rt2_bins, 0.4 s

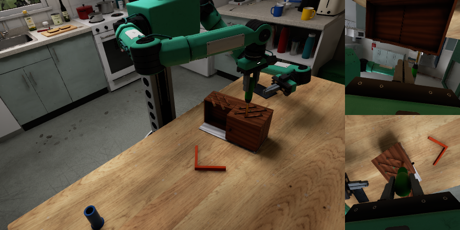R 616 -60 1079, 1 0 -100, -21 -98 0, 34. L 595 133 952, -33 -93 -14, 94 -34 0, 2. Base. Camera 1002 -740 1544, -63 47 -61, 65 75 -10

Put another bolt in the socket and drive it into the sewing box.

0 128 125 157 128 128 128 254 128 128 128 128 128 128 255 128 128 128
